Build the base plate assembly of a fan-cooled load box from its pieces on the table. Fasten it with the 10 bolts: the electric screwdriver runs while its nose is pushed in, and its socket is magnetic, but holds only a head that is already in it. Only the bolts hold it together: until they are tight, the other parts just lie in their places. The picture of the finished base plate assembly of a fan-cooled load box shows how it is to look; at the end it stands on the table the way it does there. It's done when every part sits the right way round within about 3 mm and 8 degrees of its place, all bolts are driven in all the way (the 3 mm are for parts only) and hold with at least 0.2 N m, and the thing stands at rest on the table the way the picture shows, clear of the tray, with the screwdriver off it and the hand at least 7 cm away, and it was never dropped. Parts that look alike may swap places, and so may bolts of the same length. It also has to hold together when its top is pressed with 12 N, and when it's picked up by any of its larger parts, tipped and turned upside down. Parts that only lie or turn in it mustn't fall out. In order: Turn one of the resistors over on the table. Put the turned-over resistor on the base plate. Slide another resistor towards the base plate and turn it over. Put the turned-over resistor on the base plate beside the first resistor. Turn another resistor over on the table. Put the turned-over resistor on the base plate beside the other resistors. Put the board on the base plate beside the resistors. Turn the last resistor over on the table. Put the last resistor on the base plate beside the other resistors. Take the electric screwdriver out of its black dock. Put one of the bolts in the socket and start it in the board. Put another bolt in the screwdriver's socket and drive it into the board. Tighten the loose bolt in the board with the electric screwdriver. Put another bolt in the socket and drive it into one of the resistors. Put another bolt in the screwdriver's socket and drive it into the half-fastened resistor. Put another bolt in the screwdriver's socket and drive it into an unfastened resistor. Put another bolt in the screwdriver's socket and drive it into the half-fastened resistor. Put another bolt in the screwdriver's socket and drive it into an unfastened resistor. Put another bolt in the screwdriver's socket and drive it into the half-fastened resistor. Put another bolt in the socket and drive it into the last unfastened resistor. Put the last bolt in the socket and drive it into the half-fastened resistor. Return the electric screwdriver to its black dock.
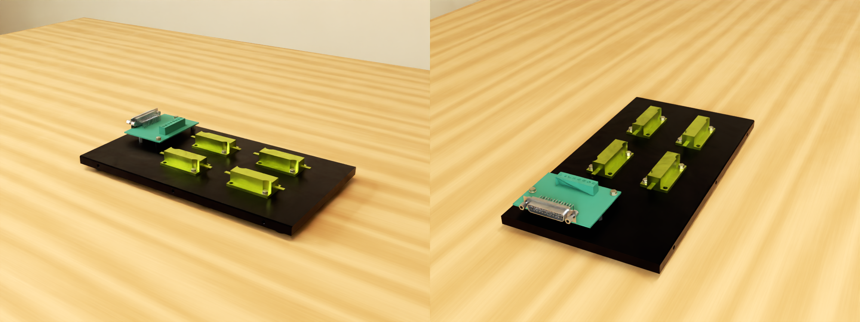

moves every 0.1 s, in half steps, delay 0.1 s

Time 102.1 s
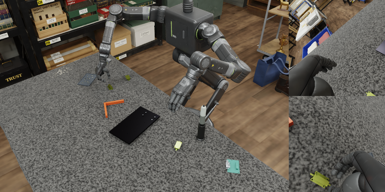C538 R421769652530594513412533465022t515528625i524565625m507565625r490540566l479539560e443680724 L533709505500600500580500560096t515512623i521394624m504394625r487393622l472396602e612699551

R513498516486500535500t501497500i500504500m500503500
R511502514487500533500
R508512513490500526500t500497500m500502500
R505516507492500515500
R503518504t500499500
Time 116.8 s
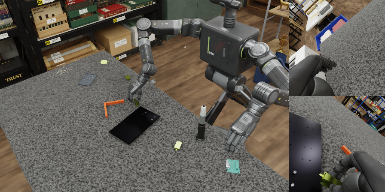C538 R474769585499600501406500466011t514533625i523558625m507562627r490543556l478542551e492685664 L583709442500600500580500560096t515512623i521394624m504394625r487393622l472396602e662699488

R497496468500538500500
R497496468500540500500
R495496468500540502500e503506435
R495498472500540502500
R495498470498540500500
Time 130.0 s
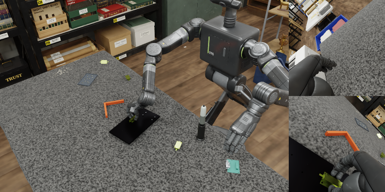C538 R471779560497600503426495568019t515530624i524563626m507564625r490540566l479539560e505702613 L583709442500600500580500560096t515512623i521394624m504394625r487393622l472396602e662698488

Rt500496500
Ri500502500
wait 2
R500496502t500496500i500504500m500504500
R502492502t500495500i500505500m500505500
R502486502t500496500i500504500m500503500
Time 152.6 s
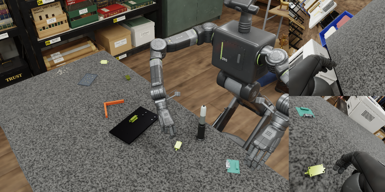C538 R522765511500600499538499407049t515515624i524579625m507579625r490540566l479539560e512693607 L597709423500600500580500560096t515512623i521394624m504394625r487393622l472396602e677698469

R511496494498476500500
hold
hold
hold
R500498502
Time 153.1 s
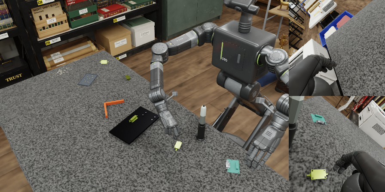C538 R524764509500600499554499416049t515515624i524579625m507579625r490540566l479539560e514697603 L597709423500600500580500560096t515512623i521394624m504394625r487393622l472396602e677698469

hold
hold
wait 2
R506498499500490500500e506498485
R515498491500474500500
R520496486500462500500
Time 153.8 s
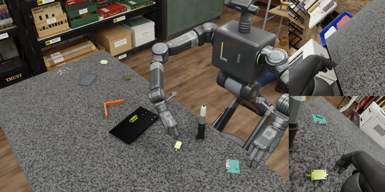C538 R525764509500600499557499418049t515515624i524579625m507579625r490540566l479539560e514697603 L597709423500600500580500560096t515512623i521394624m504394625r487393622l472396602e677698469

R520496486500458500500
R518494487500460502500
R518492489500460502500
R516494489502462500500
R514496489502464500500
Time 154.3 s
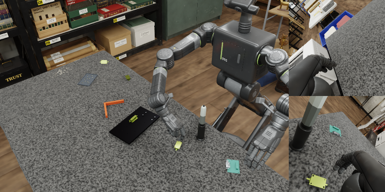C538 R529763505500600499582500443049t515515624i524579625m507579625r490540566l479539560e521700591 L597709422500600500580500560096t515512623i521394624m504394625r487393622l472396602e676698469

R513498492500472500500
R511496494500482500500
R506498499500490500500
hold
hold
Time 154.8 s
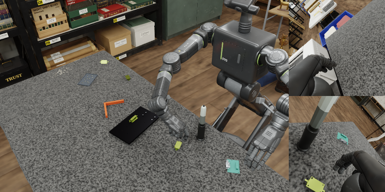C538 R532763503501600500591499459049t515515624i524579625m507579625r490540566l479539560e529701581 L597709422500600500580500560096t515512623i521394624m504394625r487393622l472396602e676698469

hold
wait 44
R501500504
R501506508
R504520512
R505538515500500502500
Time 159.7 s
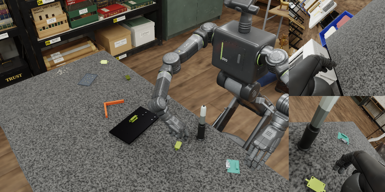C538 R532765503501600500591500459049t515515624i524579625m507579625r490540566l479539560e529701582 L597709422500600500580500560096t515512623i521394624m504394625r487393622l472396602e676698469

R505552519e499522508
R506556521
R505550517
R504544512
R503536506
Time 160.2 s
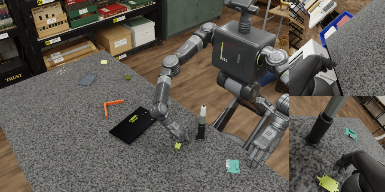C538 R533778507500600501591500459049t515515624i524579625m507579625r490540566l479539560e529707584 L597709423500600500580500560096t515512623i521394624m504394625r487393622l472396602e676698469

R502528502
R500520502
R498512502
R498506502
hold
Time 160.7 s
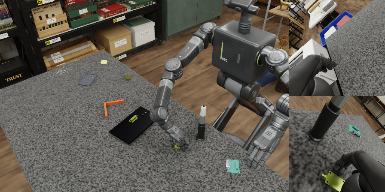C538 R533784507500600500591500459049t515515624i524579625m507579625r490540566l479539560e532711582 L597709422500600500580500560096t515512623i521394624m504394625r487393622l472396602e676698469

hold
Rt500502500i500498500m500498500
Rt500505500i500495500m500495500
Rm500495500
Rt500505500i500495500m500495500
Rt500504500i500495500m500495500
Rt500504500i500495500m500495500
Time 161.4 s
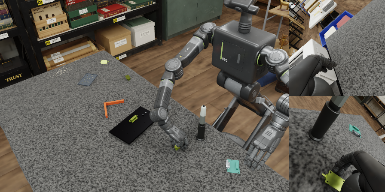C538 R533784507500600500591500459039t515519624i524574625m507574625r490540566l479539560e532711582 L597709423500600500580500560096t515512623i521394624m504394625r487393622l472396602e676698469

Rt500504500i500495500m500495500
Rt500504500i500495500m500494500
Rt500504500i500495500m500495500
Rt500504500i500495500m500494500
Rt500499500i500495500m500494500
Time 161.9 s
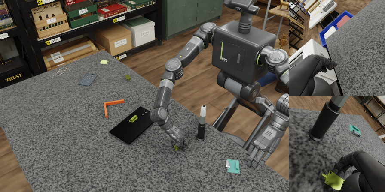C538 R533784507500600500591500459026t515525624i524566625m507566626r490540566l479539560e532711582 L597709423500600500580500560096t515512623i521394624m504394625r487393622l472396602e676698469

Rt500499500i500495500m500494500
Ri500494500m500494500
Ri500494500m500499500
Rt500503499i500499499m500498499
Rt501509499i499499499m499497499r500500499l500501499
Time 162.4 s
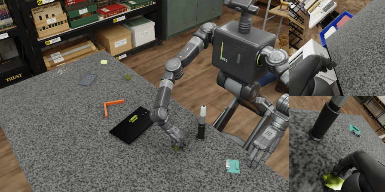C538 R533784507500600500591500459021t515523625i524559626m507559626r490540566l479539560e532711582 L597709423500600500580500560096t515512623i521394624m504394625r487393622l472396602e676698469

Rt501510498m499496498r500500497l501500497
Rt501508499i499498500
Ri500497499r500500497l500500497
Rt500506499i500496499r500500497l500500497
hold
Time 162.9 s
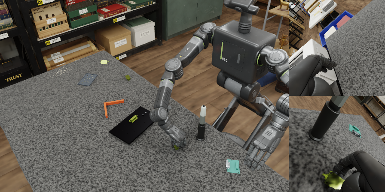C538 R533784507500600500591500459019t515525624i523560626m506559625r490540563l479539557e532711582 L597709423500600500580500560096t515512623i521394624m504394625r487393622l472396602e676698469

Rr500501498l500501498
R501498504
R497498507r500501499
R492498512m500497499r500501499
R485498519
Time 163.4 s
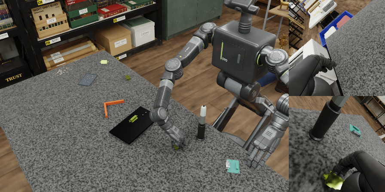C538 R532784508500600500591500459019t515525625i524559625m506559625r490541560l479540554e532711582 L597709422500600500580500560096t515512623i521394624m504394625r487393622l472396602e676698469

R478500526
R473498531t500507499
R467496534
R467494534e479492522
R465496534
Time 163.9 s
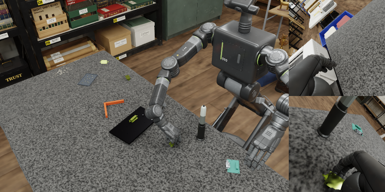C538 R526784514500600500591500459019t515525625i524559625m506559626r490542559l479540554e528712588 L597709423500600500580500560096t515512623i521394624m504394625r487393622l472396602e676698469

R469496534
R473498533
R471498533
R467500534
R467500536
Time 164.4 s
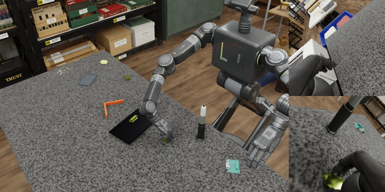C538 R518784522500600500591500459019t515525625i524559625m506559626r490542559l479540554e523711594 L597709423500600500580500560096t515512623i521394624m504394625r487393622l472396602e676698469

R466498536t500507498
R467498536
R467498536
R471498531e490494514
R474498527
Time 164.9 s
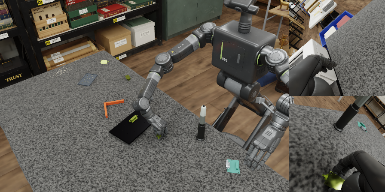C538 R509784530500600500591500459019t514525624i524559625m506559626r490542559l479540554e520711599 L597709423500600500580500560096t515512623i521394624m504394625r487393622l472396602e676698469

R483498519
R490500514t500505499i500498499m500498499
Rt500501500i500499500m500499500
Rt500499500i500501500m500501500
R500498502t500498500i500502500m500501500
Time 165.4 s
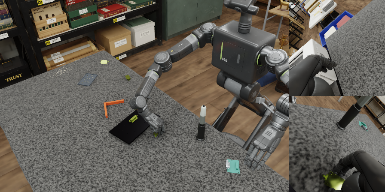C538 R506784533500600500591500459020t514524624i524560626m506560626r490542559l479540554e518710601 L597709423500600500580500560096t515512623i521394624m504394625r487393622l472396602e676699469

Rt500498500i500503500m500502500
Rt500498500i500503500m500503500
Rt501494500i500509500m500509500r500499502l500500501
Rt501489500i500515500m500516500r500498503l500499503
Rt501490500i500515500m500516500r500498503l500499504
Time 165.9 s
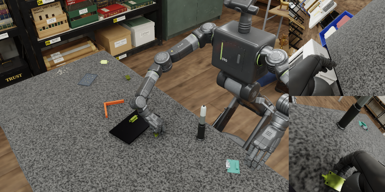C538 R506784533500600500591500459032t514519624i524566625m506566626r490541560l479540554e518710601 L597709423500600500580500560096t515512623i521394624m504394625r487393622l472396602e676699469

Rt501495500r500499503l500499504
Rt501500500l500500502
Rt500502500r500500502l500500502
R500496502r500500502
R500494502
R500486502r500501501
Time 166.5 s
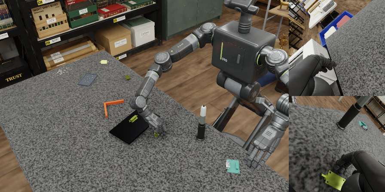C538 R506784533500600500591500459051t515514624i524579626m506580626r490540565l479539559e518710601 L597709423500600500580500560096t515512623i521394624m504394625r487393622l472396602e676699469

R499476504
R498464502
R500460502
R502464502
R500478502
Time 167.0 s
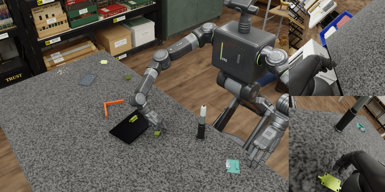C538 R505778533500600500591500459050t515514624i524579626m506580626r490540566l479539560e516707603 L597709423500600500580500560096t515512623i521394624m504394625r487393622l472396602e676699469

hold
hold
hold
R503498504
hold
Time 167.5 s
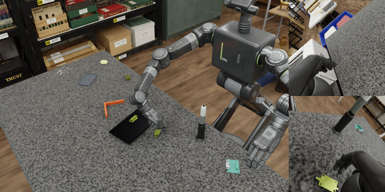C538 R505776533500600500591500459050t515514624i524579626m506580626r490540566l479539560e516706604 L597709422500600500580500560096t515512623i521394624m504394625r487393622l472396602e676699469

hold
hold
hold
R500498502
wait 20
Rt500501500m500499500
R496486501
R490470500i500499500m500498500
R481446497t500503500i499498500m500498499e496468490
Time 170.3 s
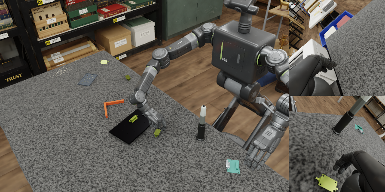C538 R505774533500600500591500459049t515514624i524579626m506579626r490540566l479539560e515706604 L597709423500600500580500560096t515512623i521394624m504394625r487393622l472396602e676699469

R475428496t500509499i499495499m500496498r500500498l500500498
R473426496t501514498i499493499m500493498r500500497l501500497
R479442497t500499500i501500500m500500501r499500500l501500500
R488466498i501502501r500500502l500500502
Rr500500502l500500502
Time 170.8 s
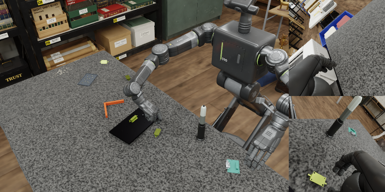C538 R499759531500600500591500459037t515522624i524575625m506574625r490540564l479539558e515698602 L597709423500600500580500560096t515512623i521394624m504394625r487393622l472396602e676699469

Ri500501500m500501500r500500501
R501498504
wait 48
R503502504
R505512503500498498500
R507528507500496498500
